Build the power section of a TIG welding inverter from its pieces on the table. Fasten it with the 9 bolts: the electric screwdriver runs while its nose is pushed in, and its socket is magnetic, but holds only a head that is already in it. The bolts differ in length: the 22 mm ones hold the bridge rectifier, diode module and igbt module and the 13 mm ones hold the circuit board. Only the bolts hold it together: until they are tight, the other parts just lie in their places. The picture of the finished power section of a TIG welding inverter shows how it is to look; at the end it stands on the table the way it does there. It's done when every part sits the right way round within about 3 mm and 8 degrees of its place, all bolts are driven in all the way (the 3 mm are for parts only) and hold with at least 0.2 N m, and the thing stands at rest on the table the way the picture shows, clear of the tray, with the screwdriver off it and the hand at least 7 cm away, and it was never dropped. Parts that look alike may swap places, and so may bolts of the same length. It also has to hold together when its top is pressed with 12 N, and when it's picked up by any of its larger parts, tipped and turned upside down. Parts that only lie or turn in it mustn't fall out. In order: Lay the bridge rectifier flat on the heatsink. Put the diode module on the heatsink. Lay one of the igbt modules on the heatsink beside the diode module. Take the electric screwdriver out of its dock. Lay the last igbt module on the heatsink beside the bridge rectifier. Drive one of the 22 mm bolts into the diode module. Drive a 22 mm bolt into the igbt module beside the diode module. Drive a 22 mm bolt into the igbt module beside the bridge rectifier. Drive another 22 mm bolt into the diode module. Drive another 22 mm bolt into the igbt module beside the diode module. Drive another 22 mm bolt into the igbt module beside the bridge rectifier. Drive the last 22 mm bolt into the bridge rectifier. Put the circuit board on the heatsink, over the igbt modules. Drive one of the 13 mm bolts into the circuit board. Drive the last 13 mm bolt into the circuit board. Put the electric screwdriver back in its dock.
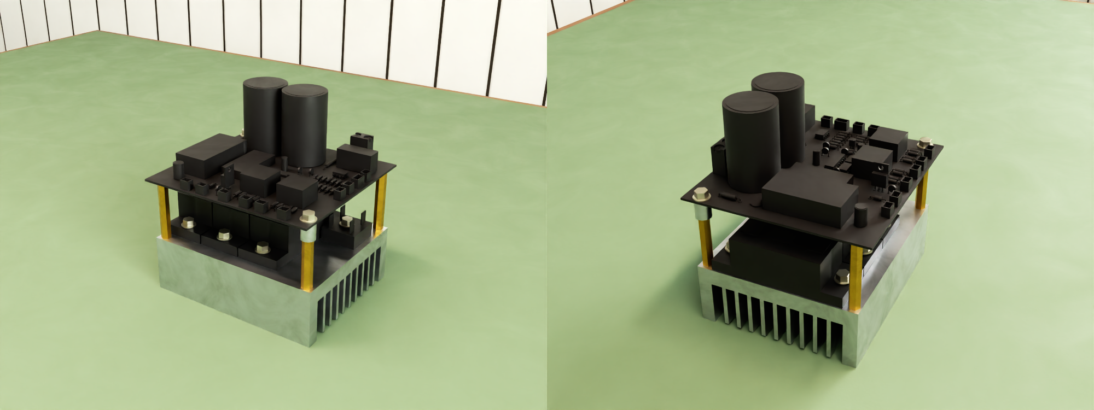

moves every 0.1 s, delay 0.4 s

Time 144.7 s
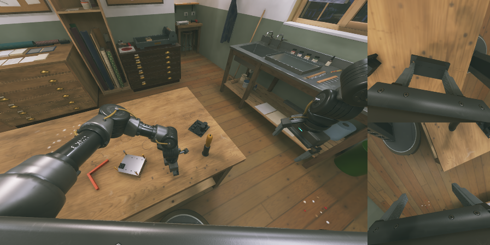C549 R603611316500600500480500598110e646525276 L484689326500600501523501403063e434586329

hold
hold
hold
hold
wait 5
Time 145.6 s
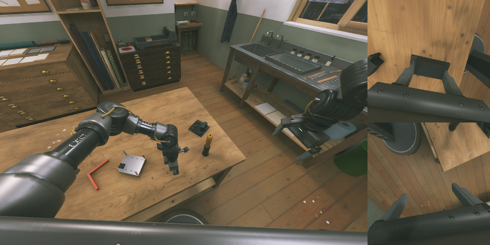C549 R603611316500600500480500598110e646525276 L484687326500600500523500403063e434584330

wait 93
L500499500
L500495500
L500489500500501500500
L499478500500503500500
L498467501500505500500
L493461501500506500500
L488461500500506500500
L475468501500507500500e475471503
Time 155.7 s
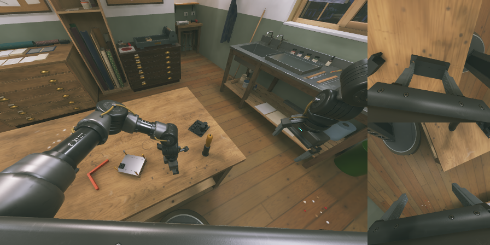C549 R603611316500600500480500598110e646525276 L484684326500600500522500402063e434582330

L461479501500507500500
L449491503500507500500
L443499504499507500500
L441501505500508500500
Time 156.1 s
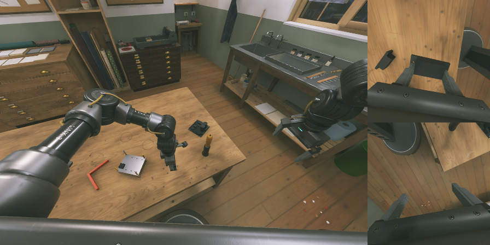C549 R603611316500600500480500598110e645526276 L481669326500600501514501401063e429572333

L440501505500508500500
L441501504500507500500e447491480
L443501502500507500500
L446502502500507500500
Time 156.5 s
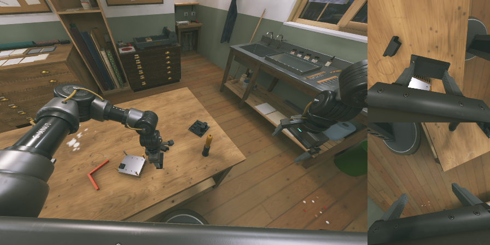C549 R603612316500600500480500598110e646526276 L462667327500600500504500400063e412566331

L450503503500507501500
L459513504500507501500
L469524503500507500500
L482534502500506500500
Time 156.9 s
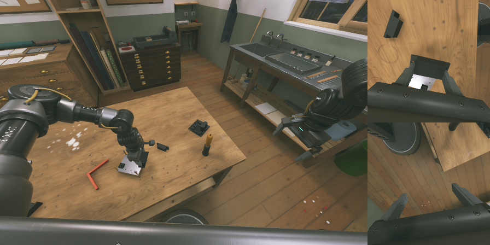C549 R603610316500600500480500598110e646525276 L438666329500600501494501400063e391562323

L492537502501504500500e504522499
L498531501501503500500
L501520500
L501509499
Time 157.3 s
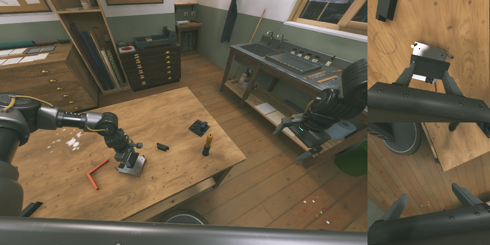C549 R603610316500600500480500598110e646525276 L424672330500600500484500401063e379563315

L501502499500500500500
hold
hold
hold
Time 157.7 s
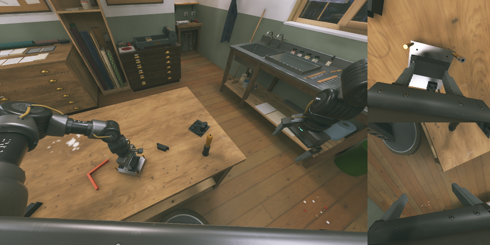C549 R603611316500600500480500598110e646525276 L422683331500600501481501402063e380571315

hold
hold
hold
hold
hold
hold
hold
hold
hold
hold
hold
hold
hold
hold
hold
L500500500
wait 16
L502500499
L505500498
L509502497
L512503497
L513504497
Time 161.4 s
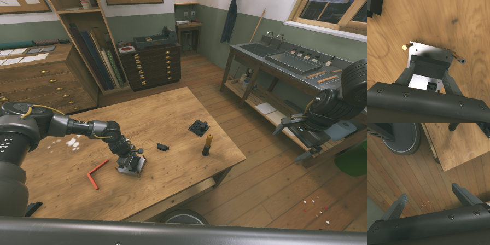C549 R603611316500600500480500598110e646525276 L423684331500600501481501402063e380571315

L511503498
L508503499
L505502499
hold
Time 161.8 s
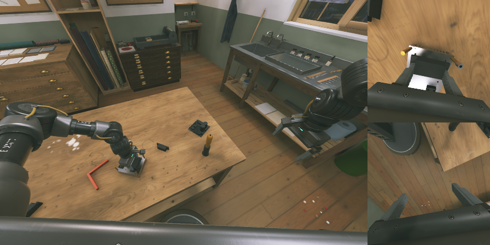C549 R603611316500600500480500598110e646525276 L426685330500600501481501402063e382573316

L501501499
L500501499
L499502499
L499502500
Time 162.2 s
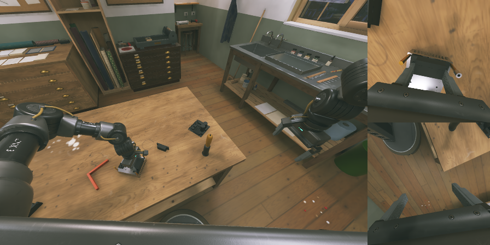C549 R603611316500600500480500598110e646525276 L429686329500600501481501402063e385574318

hold
hold
hold
hold
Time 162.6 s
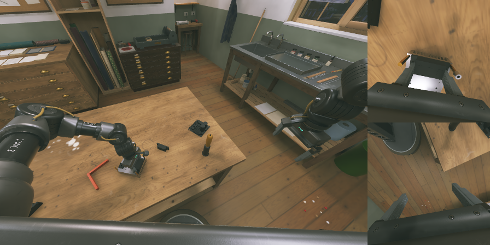C549 R603611316500600500480500598110e646525276 L429686329500600501481501402063e385575318

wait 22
L499501500
L499500500
hold
L499500501
L499500501
L499501501
L499502500
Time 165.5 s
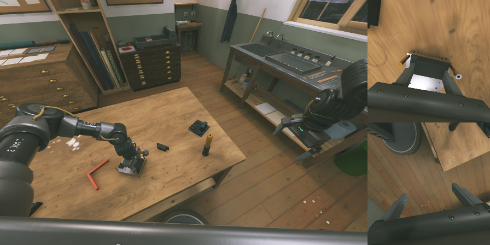C549 R603611316500600500480500598110e646525276 L429686329500600501481501402063e385575318

hold
hold
hold
hold
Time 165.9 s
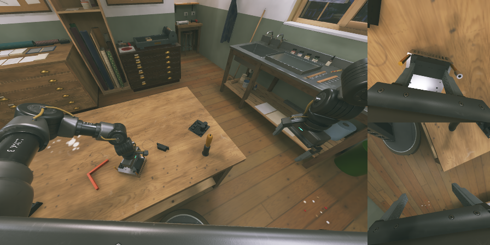C549 R603611316500600500480500598110e646525276 L429687329500600501481501402063e385575317

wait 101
L500501500500500500514
L500501500500500500507
hold
hold
L500499500
L500496500
L500492500
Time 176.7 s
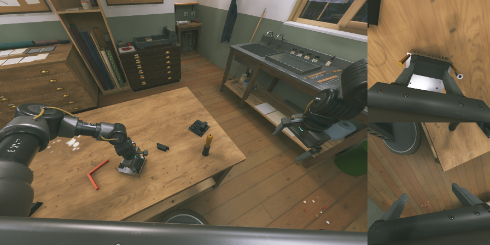C549 R603611316500600500480500598110e646525276 L429687329500600501480501402072e385575317

L500486500
L502481501501498499510
L507478505503493498500
L513481510506485496500
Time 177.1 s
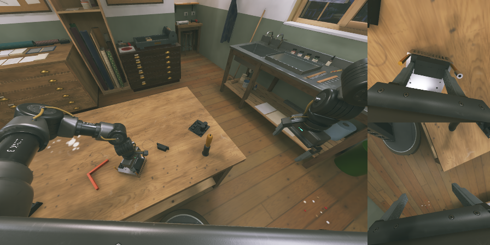C549 R603611316500600500480500598110e646525276 L429686329500600501480501402070e385575317

L522488518509477494500
L529494524511470491500
L533497527512466488500
L534497529513465486500e505514499
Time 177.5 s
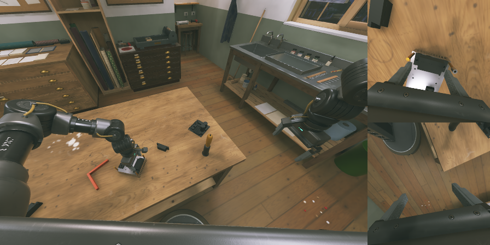C549 R603611316500600500480500598110e646525276 L430679330502600503487504401080e383571317

L533498529512465484500
L532501528512465482500
L529509525511465480500
L525515522510467478500
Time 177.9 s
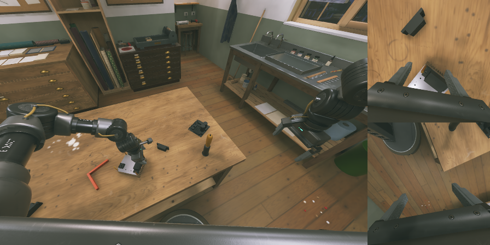C549 R603611316500600500480500598110e646525276 L442676340510597521529517406080e383573317

L519522517509470478500
L512523512508476481500e500535482
L507518506506483486500
L504511504504489491500
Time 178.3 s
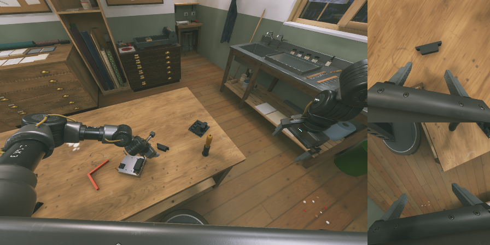C549 R603612316500600500480500598110e646526276 L454679351518589542573516434080e385583315

L502505501502495496500
L501502500
hold
hold
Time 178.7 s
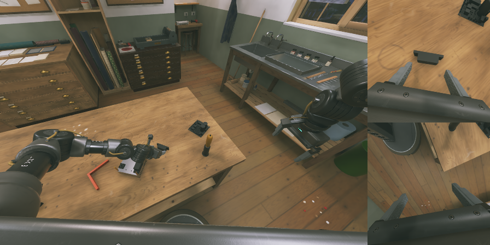C549 R603611316500600500480500598110e646526276 L459686355523580556592501460080e386596309

hold
hold
hold
L500500500
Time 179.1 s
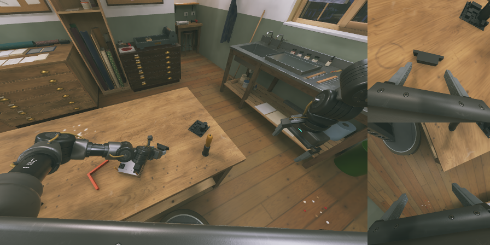C549 R603611316500600500480500598110e646526276 L459687355523579557593500462080e386598308

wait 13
L500503502
L501507505
L503513509
L504518513
L504519515
L504517514
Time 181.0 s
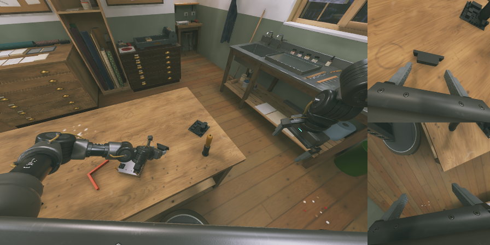C549 R603611316500600500480500598110e646526276 L459688356523579557593500462080e386598308

L503513510
L502509506
L500505504
hold
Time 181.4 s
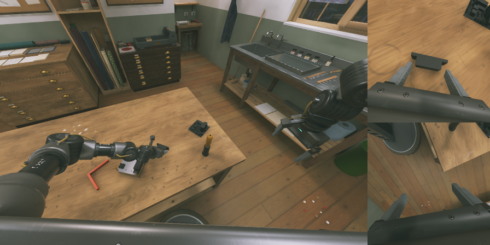C549 R603611316500600500480500598110e646526276 L461695361523579557593500462080e391602309

L499501501
hold
L500500500500499500460
L500499500500499500460
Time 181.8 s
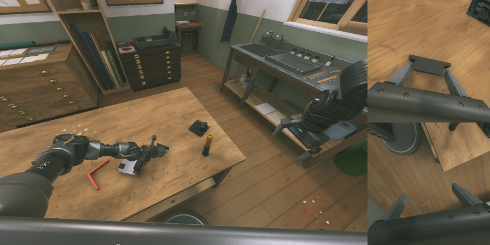C549 R603611316500600500480500598110e646526276 L461698363523579557593500462080e394604309

L500499499500500500460
L500500499500500500460
L500500500500500500490
L500500500500500500490
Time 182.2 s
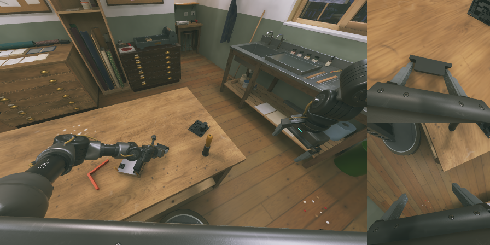C549 R603611316500600500480500598110e646526276 L461698363523579557593500463068e394604309

L500498500500500500490
L500496500
L500491500
L500486500
L500483500
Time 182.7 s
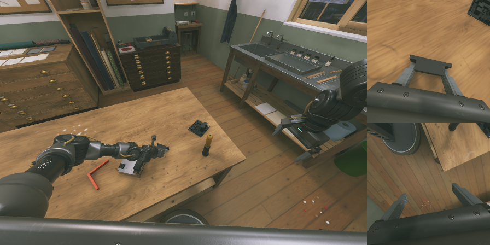C549 R603611316500600500480500598110e646526276 L461698363523579557593500463063e394604309

L500485499
L500490499
L500495500
L500498500
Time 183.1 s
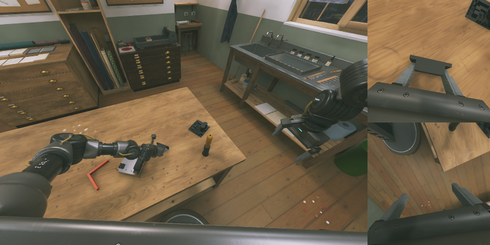C549 R603611316500600500480500598110e646526276 L461694363523579557593500463063e393602309

hold
hold
hold
hold
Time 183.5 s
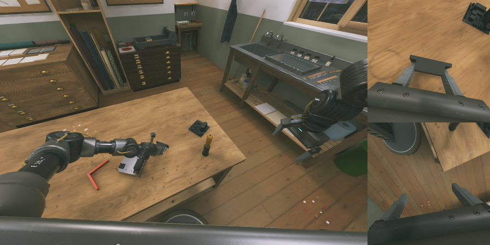C549 R603611316500600500480500598110e646526276 L461691363523579557593500463063e391600310

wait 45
L500498499500499499500
L500494500500496497500
L499488500499492493500
L499478501497485488500
L499469502496479483500
L500462501495473479500
L500459500494470477500e486494493
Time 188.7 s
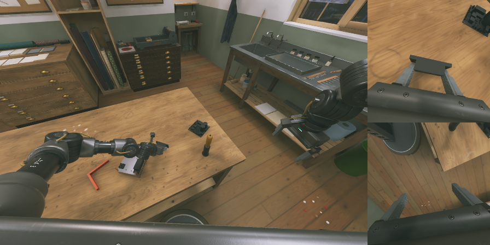C549 R603612316500600500480500598110e646526276 L461689363523578558594497466063e391600310

L500456499494469476500
L500456500494470476500
L501458500494470475500
L501458502494470474500
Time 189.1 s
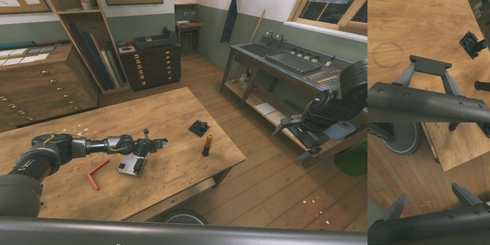C549 R603611316500600500480500598110e646526276 L461677363524576560596473497063e385599307

L502460504494470474500
L503465506493471474500e503494507
L505476508493471474500
L505490510494471474500
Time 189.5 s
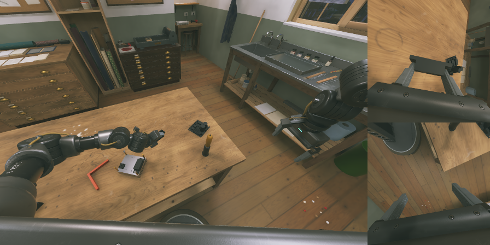C549 R603612316500600500480500598110e646526276 L461660363523574564574444537063e380597304

L505509510494472474500
L503524509494472473500
L501534505494472473500
L499540502495472472500e503532474
